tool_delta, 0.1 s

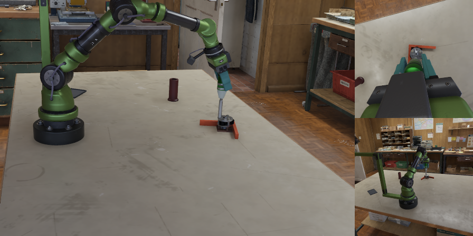R 195 461 1648, 37 92 10, 25 0 -97, 41. Camera 633, 2 34 94, 100 -5 0

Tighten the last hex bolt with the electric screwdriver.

R494501514500500500460
